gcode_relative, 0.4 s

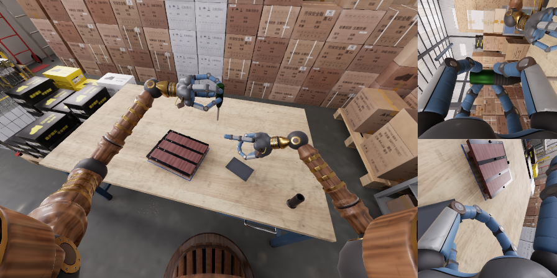R 602 -158 175, 28 78 -56, 95 -15 27, 0, tips 0 -8 162, 140 0 163, 0 7 162, -134 0 167. L 682 -43 462, -7 -100 -2, -73 7 -68, 38, tips 0 30 176, 30 2 177, -1 -27 176, -28 -3 176. Base. Head 0 50. Camera 114 -1 834, 64 0 -77, 0 -100 0

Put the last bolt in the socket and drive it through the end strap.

T1 G91 G1 X8.6 Y-1.8 Z22.8 A12.6 B0.6 C-2.4 S0.0
T2 G91 G1 X-25.0 Y-62.3 Z42.7 A-0.4 B-0.3 C-3.8 S23.1
